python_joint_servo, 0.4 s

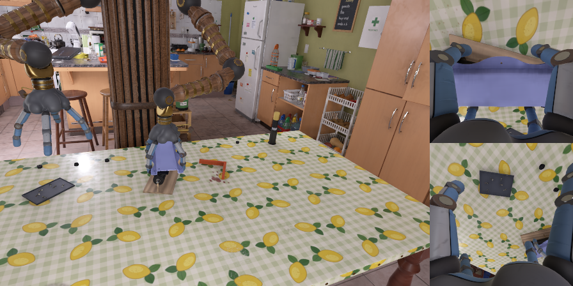R joints 74 66 -99 110 64 -90 -52, 584 -400 985, 0 1 -100, 0 100 1, 195, tips 0 -110 179, 146 0 158, 0 109 179, -146 0 158. L joints 29 51 -102 94 50 -83 -72, 562 -6 824, 0 0 -100, 81 59 0, 168, tips 0 94 179, 94 0 179, 0 -94 179, -94 0 179. Torso joints 498. Base. Camera 1577 -231 1394, -83 37 -42, 38 92 6
right.servo_j([1.300, 1.154, -1.732, 1.923, 1.121, -1.562, -0.915])
right.gripper.move(0.195)
right.move_thumb(0.000, -0.110, 0.179)
right.move_index(0.146, 0.000, 0.158)
right.move_middle(0.000, 0.109, 0.179)
right.move_ring(-0.146, 0.000, 0.158)
left.servo_j([0.503, 0.894, -1.786, 1.633, 0.872, -1.441, -1.262])
left.gripper.move(0.168)
left.move_thumb(0.000, 0.094, 0.179)
left.move_index(0.094, 0.000, 0.179)
left.move_middle(0.000, -0.094, 0.179)
left.move_ring(-0.094, 0.000, 0.179)
torso.move(0.498)
base.move(0.000, 0.000, 0.000)

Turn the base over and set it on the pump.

left.servo_j([0.503, 0.894, -1.786, 1.633, 0.871, -1.441, -1.261])
left.gripper.move(0.157)
left.move_thumb(0.000, 0.089, 0.179)
left.move_index(0.089, 0.000, 0.179)
left.move_middle(0.000, -0.087, 0.179)
left.move_ring(-0.090, 0.000, 0.179)
